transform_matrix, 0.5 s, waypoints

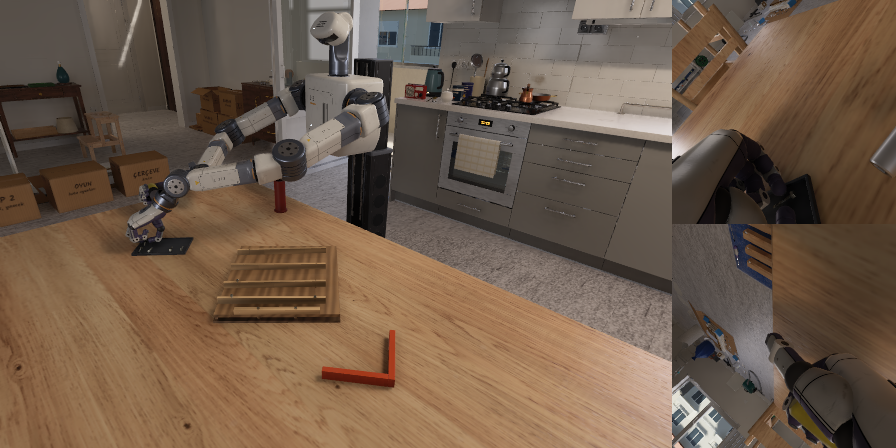R 762 -177 105, 90 -20 39, 33 -28 -90, 0, tips 68 94 79, 22 46 86, 5 43 82, -11 41 79, -29 46 76. L 794 80 2, 7 -2 -100, -94 33 -7, 3, tips 17 -34 106, 18 -60 108, 7 -43 74, -10 -40 66, -22 -39 59. Base. Camera 917 1240 564, -52 -74 -43, -82 57 1
right matrix: -0.289 0.334 0.897 0.762 -0.940 -0.275 -0.201 -0.177 0.180 -0.901 0.394 0.105; gripper: 0.000; thumb: 0.068 0.094 0.079; index: 0.022 0.046 0.086; middle: 0.005 0.043 0.082; ring: -0.011 0.041 0.079; little: -0.029 0.046 0.076
left matrix: -0.328 -0.942 0.068 0.794 -0.945 0.327 -0.024 0.080 0.000 -0.072 -0.997 0.002; gripper: 0.003; thumb: 0.017 -0.034 0.106; index: 0.018 -0.060 0.108; middle: 0.007 -0.043 0.074; ring: -0.010 -0.040 0.066; little: -0.022 -0.039 0.059
base: 0.000 0.000 0.000

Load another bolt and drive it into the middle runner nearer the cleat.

right matrix: -0.288 0.330 0.899 0.763 -0.941 -0.270 -0.202 -0.177 0.176 -0.904 0.389 0.105; thumb: 0.065 0.095 0.081; index: 0.022 0.045 0.081; middle: 0.005 0.043 0.077; ring: -0.011 0.041 0.074; little: -0.029 0.045 0.074
left matrix: -0.327 -0.943 0.067 0.790 -0.945 0.327 -0.024 0.082 0.000 -0.071 -0.997 0.000; index: 0.018 -0.061 0.108; middle: 0.006 -0.044 0.074
